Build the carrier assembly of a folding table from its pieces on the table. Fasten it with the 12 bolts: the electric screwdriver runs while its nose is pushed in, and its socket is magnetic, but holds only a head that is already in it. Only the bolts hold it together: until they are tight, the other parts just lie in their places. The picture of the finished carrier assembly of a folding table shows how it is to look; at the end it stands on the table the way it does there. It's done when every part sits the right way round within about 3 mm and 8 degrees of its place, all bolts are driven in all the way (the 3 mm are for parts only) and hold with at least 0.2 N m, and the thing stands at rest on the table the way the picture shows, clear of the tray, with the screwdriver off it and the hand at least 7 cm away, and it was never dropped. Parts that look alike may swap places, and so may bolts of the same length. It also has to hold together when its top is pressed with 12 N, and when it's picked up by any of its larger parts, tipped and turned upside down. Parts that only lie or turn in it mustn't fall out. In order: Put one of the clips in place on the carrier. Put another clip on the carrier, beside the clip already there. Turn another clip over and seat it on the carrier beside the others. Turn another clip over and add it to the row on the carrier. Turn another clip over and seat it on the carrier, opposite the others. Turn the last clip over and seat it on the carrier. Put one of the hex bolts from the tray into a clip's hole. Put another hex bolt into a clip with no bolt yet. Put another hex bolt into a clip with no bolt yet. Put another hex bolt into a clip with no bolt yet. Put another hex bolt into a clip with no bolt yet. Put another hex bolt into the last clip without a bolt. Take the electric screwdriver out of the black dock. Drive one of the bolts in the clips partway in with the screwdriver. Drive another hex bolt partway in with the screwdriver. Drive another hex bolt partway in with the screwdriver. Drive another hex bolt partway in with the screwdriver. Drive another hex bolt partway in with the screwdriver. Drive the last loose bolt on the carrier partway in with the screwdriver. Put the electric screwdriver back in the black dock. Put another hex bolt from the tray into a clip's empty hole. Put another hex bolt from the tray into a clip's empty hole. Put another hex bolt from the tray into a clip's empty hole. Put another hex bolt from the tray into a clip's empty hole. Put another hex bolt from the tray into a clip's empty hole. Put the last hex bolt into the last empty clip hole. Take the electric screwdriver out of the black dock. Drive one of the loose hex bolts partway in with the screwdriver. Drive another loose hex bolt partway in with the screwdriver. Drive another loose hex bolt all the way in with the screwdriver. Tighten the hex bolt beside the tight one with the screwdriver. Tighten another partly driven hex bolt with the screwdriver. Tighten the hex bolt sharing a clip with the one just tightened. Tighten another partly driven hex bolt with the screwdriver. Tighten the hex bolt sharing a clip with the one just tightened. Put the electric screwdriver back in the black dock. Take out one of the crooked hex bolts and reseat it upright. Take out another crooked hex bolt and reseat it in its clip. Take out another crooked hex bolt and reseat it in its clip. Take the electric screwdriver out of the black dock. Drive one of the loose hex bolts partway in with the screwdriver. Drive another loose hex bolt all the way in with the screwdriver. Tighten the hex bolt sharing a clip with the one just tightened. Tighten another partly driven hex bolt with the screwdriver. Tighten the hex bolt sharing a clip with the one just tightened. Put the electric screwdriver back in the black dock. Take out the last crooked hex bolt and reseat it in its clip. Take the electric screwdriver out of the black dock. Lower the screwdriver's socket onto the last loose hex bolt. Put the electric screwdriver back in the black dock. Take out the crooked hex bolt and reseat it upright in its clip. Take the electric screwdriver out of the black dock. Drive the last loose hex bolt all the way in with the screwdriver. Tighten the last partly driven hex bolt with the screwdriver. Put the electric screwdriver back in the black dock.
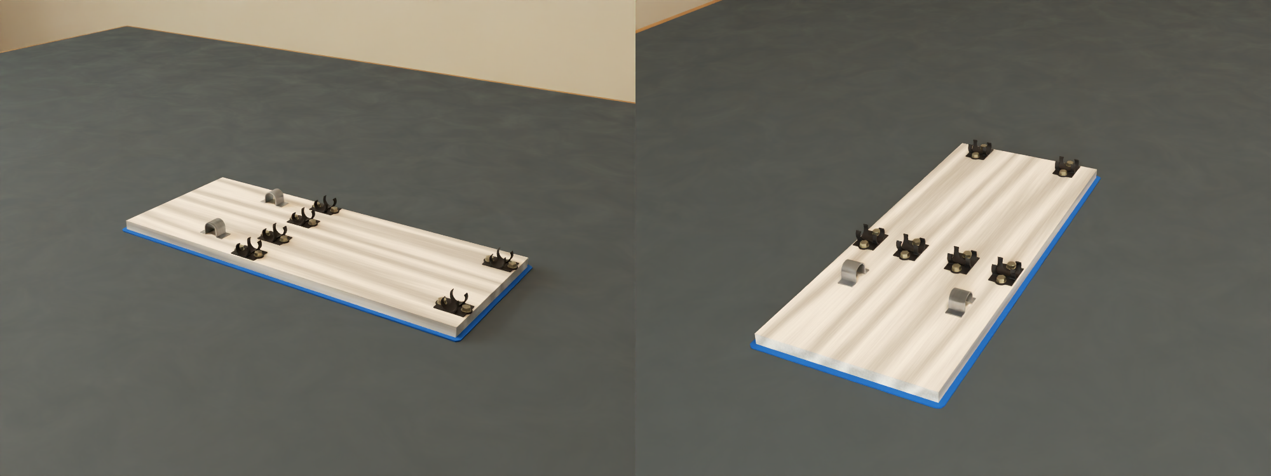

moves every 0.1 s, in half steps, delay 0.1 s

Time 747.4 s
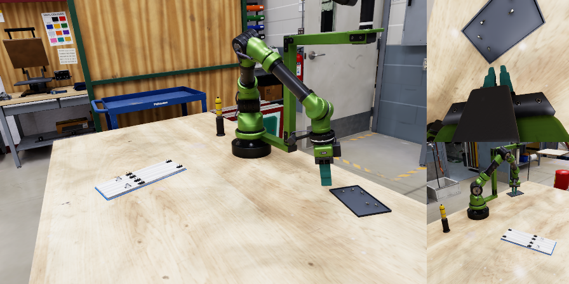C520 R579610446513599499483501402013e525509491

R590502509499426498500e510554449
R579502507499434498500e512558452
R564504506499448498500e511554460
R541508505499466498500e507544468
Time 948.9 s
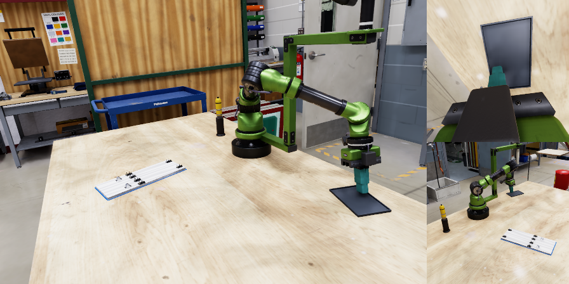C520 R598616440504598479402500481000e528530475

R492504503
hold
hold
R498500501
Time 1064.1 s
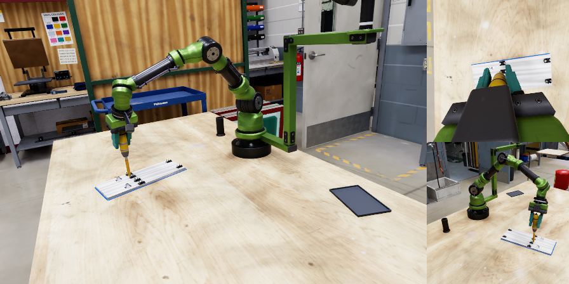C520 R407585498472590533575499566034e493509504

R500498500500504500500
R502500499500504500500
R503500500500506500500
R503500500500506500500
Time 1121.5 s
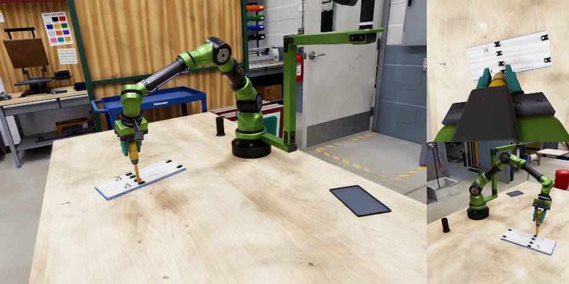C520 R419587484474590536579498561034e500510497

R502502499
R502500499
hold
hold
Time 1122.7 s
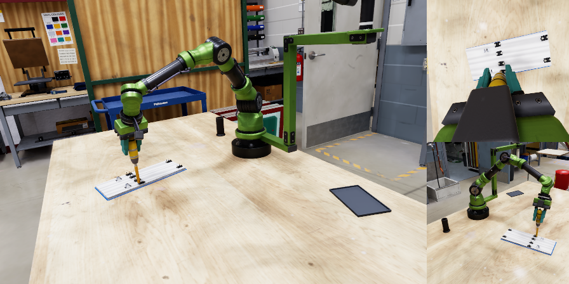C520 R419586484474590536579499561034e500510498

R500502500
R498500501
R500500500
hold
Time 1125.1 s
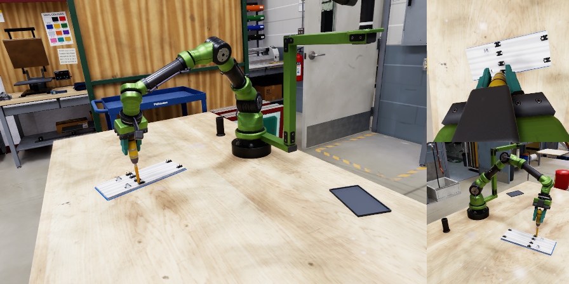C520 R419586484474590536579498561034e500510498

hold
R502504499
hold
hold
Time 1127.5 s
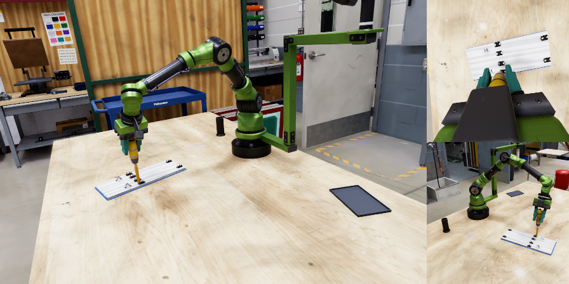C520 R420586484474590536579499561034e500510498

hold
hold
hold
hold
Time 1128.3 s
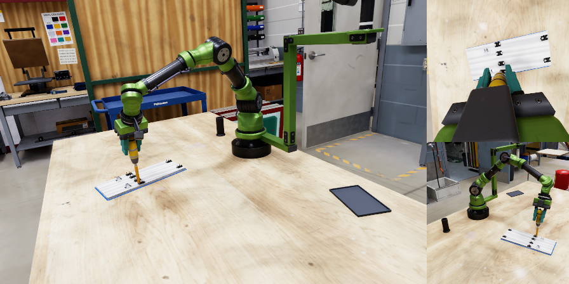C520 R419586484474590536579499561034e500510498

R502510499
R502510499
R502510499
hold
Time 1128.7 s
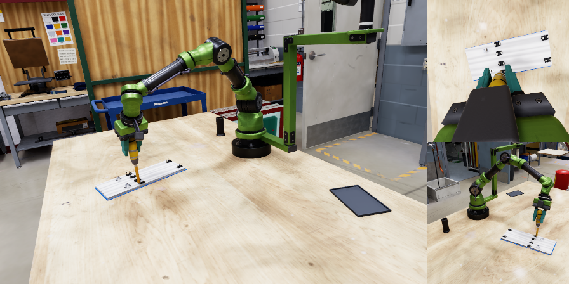C520 R419587484474590536579498561034e500510498

hold
hold
hold
hold
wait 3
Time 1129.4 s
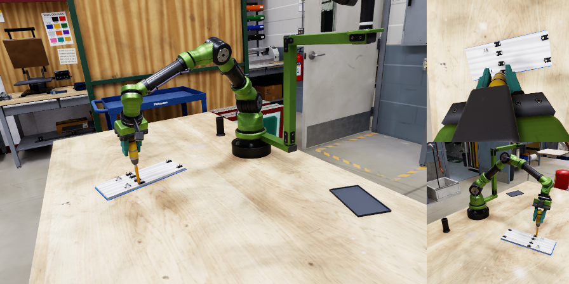C520 R419587484474590536579498561034e500510497

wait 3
R502504499
R502502499
R502500499
hold
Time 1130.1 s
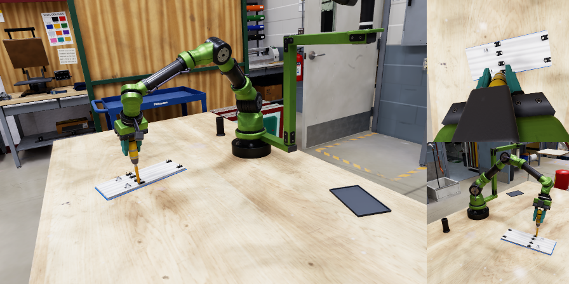C520 R419587484474590536579499561034e500510498

hold
hold
hold
hold
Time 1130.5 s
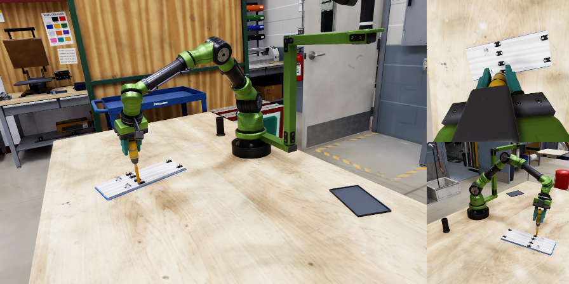C520 R419586484474590536579499561034e500510498

hold
hold
hold
hold
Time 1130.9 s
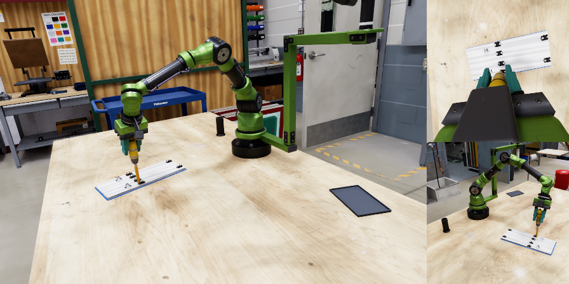C520 R419586484474590536579499561034e500510498

R500502500
hold
R500500503
R500500500
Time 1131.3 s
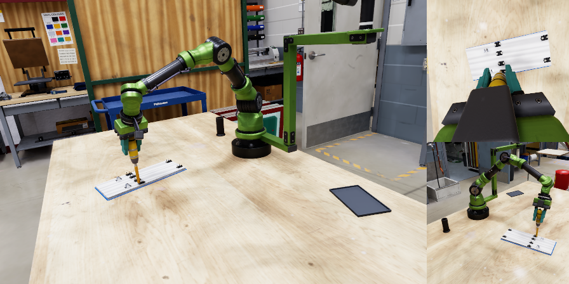C520 R419586484474590535579499561034e500510498

hold
R502500496
hold
R502502499
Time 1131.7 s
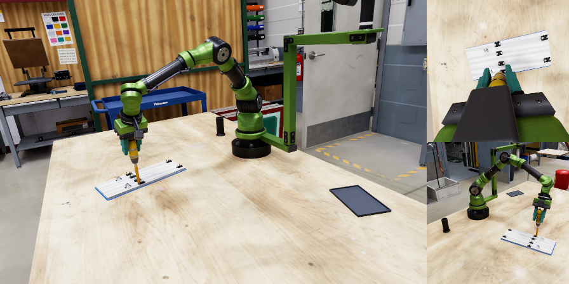C520 R420586484474590535579499561034e500510498

R500504500
hold
hold
hold
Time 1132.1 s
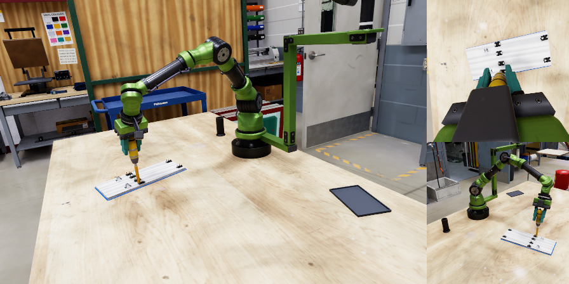C520 R419586484474590536579499561034e500510498

hold
hold
hold
hold
hold
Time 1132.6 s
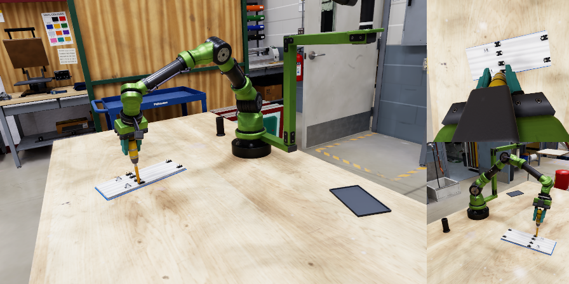C520 R419586484474590536579499561034e500510498

hold
hold
hold
hold
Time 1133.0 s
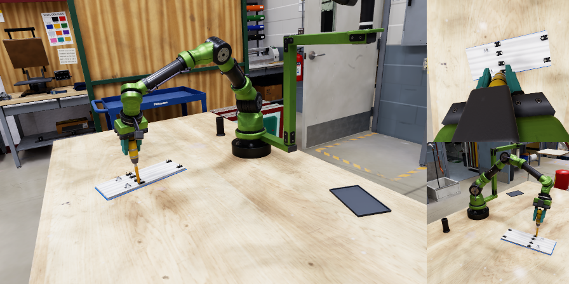C520 R419586484474590536579499561034e500510498

hold
hold
hold
hold
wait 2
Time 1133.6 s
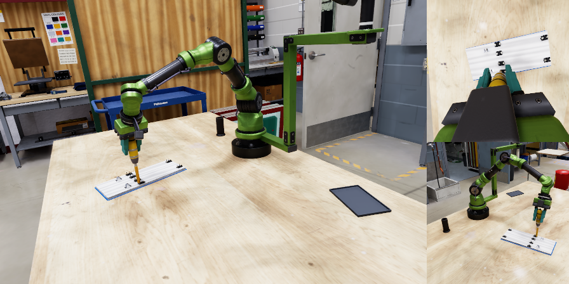C520 R419586484474590536579499561034e500510498

hold
hold
hold
hold
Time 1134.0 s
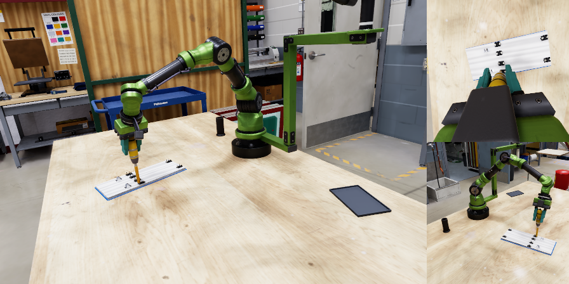C520 R419586484474590536579499561034e500510498

hold
hold
hold
hold
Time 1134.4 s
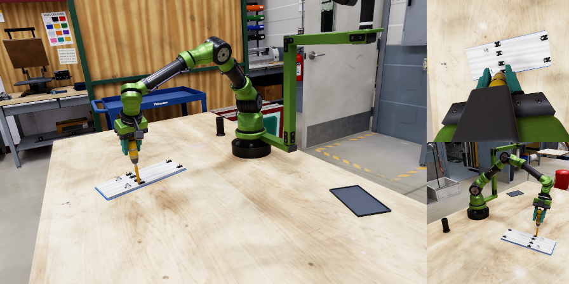C520 R419586484474590536579499561034e500510498

hold
hold
hold
hold
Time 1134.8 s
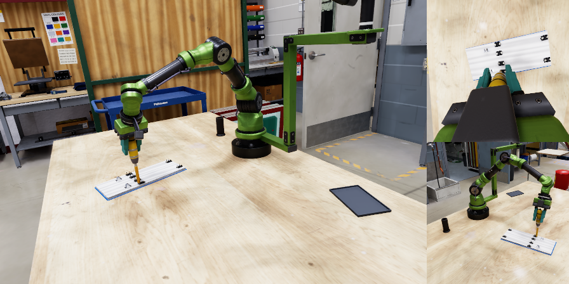C520 R419586484474590536579499561034e500510498

hold
hold
hold
hold
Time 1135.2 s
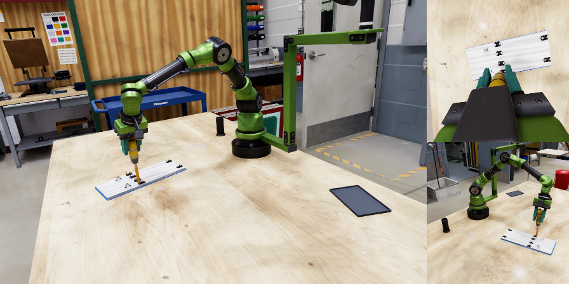C520 R419586484474590536579499561034e500510498

hold
hold
hold
hold
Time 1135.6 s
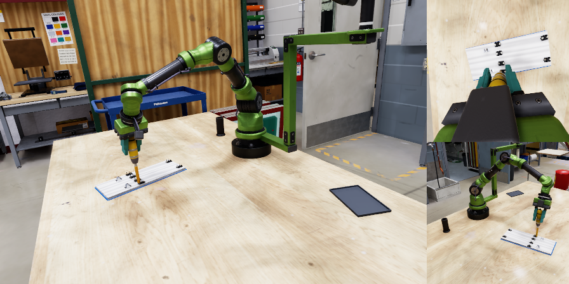C520 R419586484474590536579499561034e500510498

hold
hold
hold
hold
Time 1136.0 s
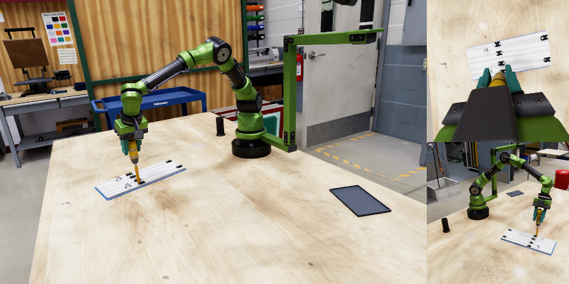C520 R419586484474590535579499561034e500510498

R502500499
hold
R500500500
R500498500
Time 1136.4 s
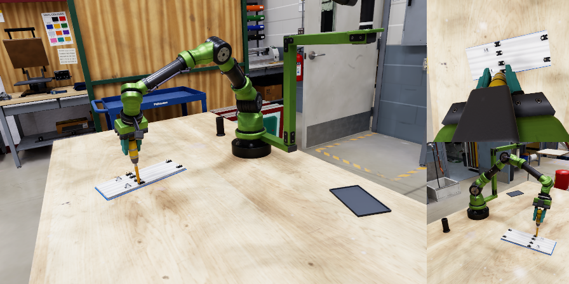C520 R420586484474590535579499561034e500510498

hold
R500496500
R500494500
R500492500
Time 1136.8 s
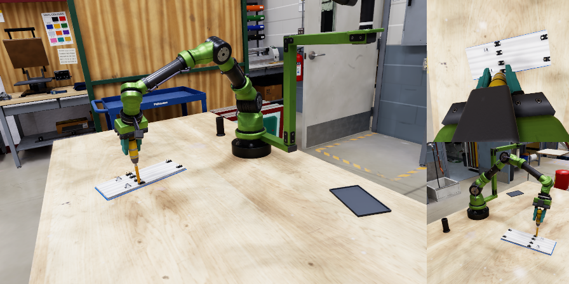C520 R420586484475590535579499561034e500510498

R498492501
R500492500
R500492500
R499490498
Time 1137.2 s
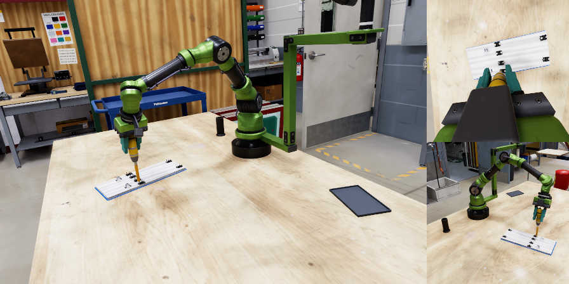C520 R420584484475590535579499561034e500509498

R499488498
R494492492500498500500
R490498483500496500500
R489502481500496500500
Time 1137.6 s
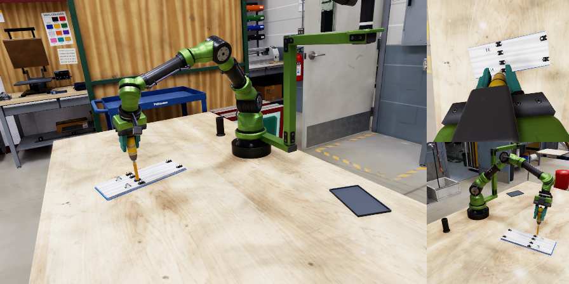C520 R418583482474590535578499562034e500510498

R490500483
R493500490497498500500
R498500497
R500498500500500500500
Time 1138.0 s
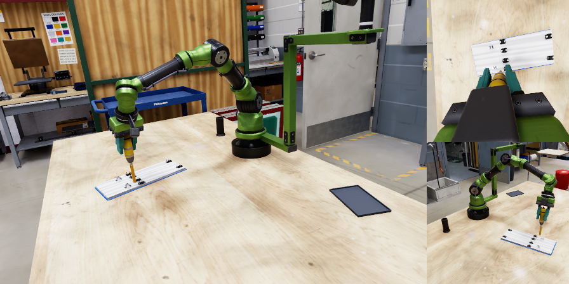C520 R417583480474591533577499564034e498512497

hold
hold
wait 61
R502500503
R509500509
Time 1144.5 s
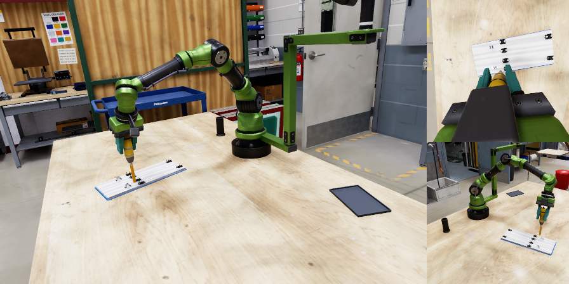C520 R417583480474590534577499563034e498512497

R520500520
R531500532
R539500543
R546502550499500498500
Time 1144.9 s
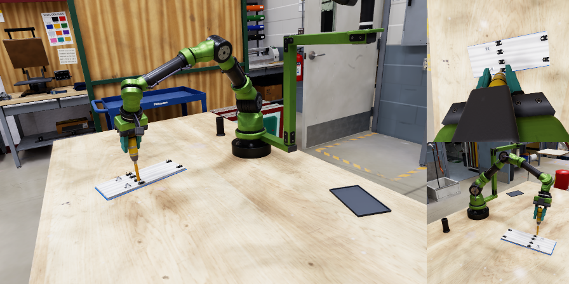C520 R422584485473590534577499564034e504506501

R549502554
R550502555
R551502554
R550502552
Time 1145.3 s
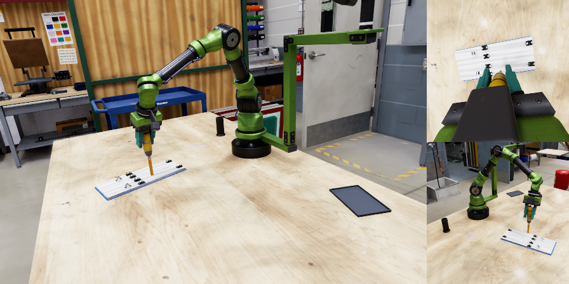C520 R432584497474591533577499564034e511497510

R549502554
R545502549499500498500
R538502542
R529500531
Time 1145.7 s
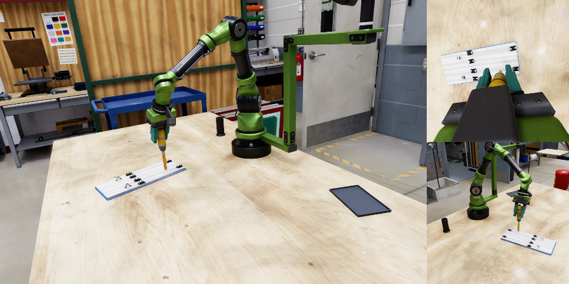C520 R442585508474591532577499564034e517492520

R517500517
R506500508
hold
hold
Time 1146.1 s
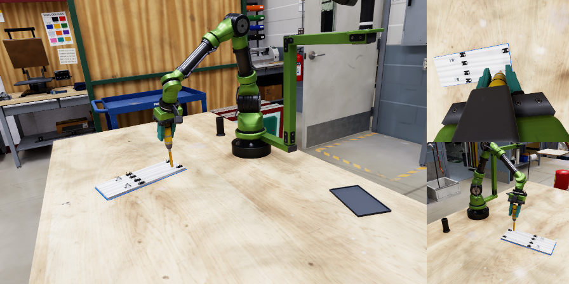C520 R445585511474591532577499564034e518491523

R502498499
hold
Re494498509
hold
hold
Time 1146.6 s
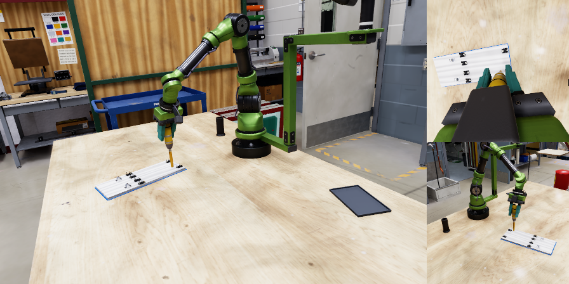C520 R446585511474591532577499564034e518491524

hold
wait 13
R500500500
R500502500
R500504500
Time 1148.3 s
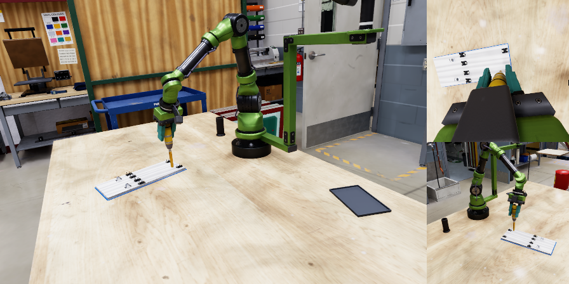C520 R446585511474591532577499564034e518491524

R500506500
R500506500
R500506500
R500504500
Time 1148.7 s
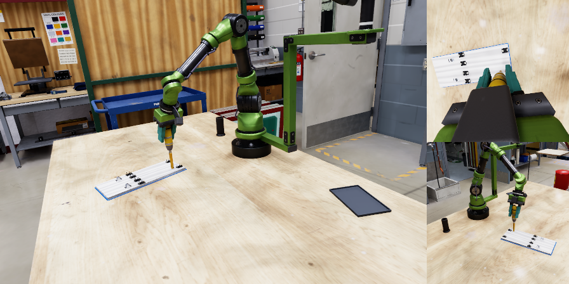C520 R446587511474591533577499564034e517491523

R500502500
R500502500
R500502500
R500502500
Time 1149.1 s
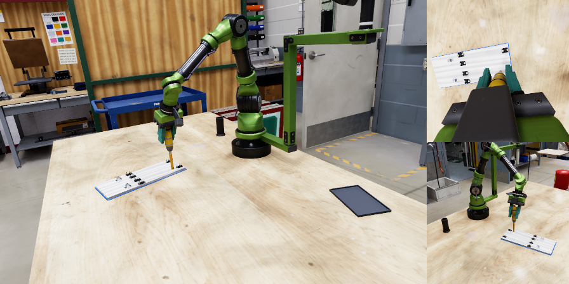C520 R445588511474591532577499564034e517491523

hold
hold
hold
hold
Re494500505
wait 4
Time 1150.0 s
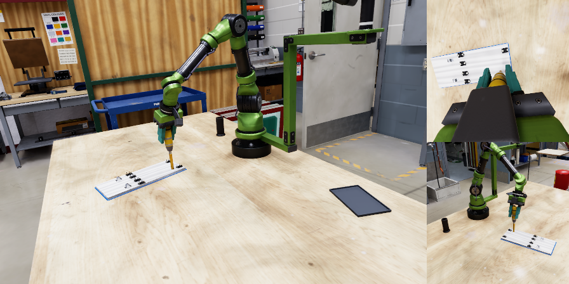C520 R445588511475591532577499564034e516491523

hold
hold
hold
hold
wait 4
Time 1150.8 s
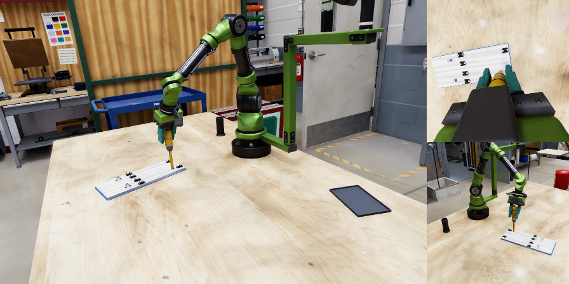C520 R445588511475591532577499564034e516491523

hold
hold
hold
hold
hold
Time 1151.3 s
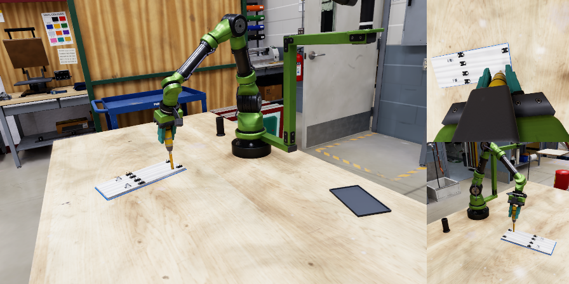C520 R445588511475591532577499564034e516491523

R500500500
hold
R500498500
hold
R500496500
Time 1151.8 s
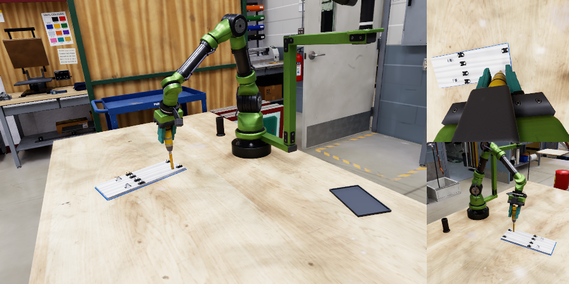C520 R445587511474591532577499564034e517491524

R500494500
R499492498
R500492497
R502492499
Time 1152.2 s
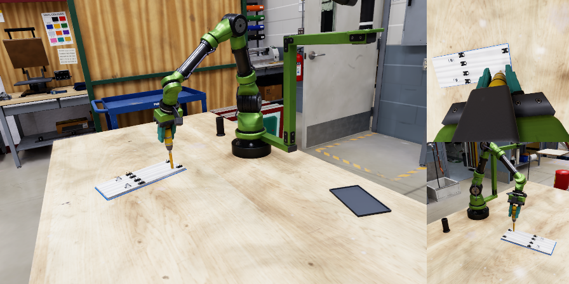C520 R445586511474591532577499564034e517491524

R500494500
R500494500
R500494500
R500492500
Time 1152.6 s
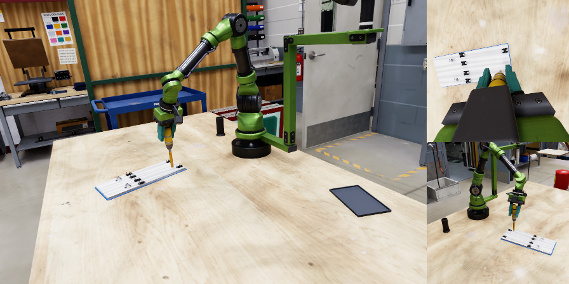C520 R445585511474591532577499564034e517491525

hold
R500492500
R500490500
R502490499
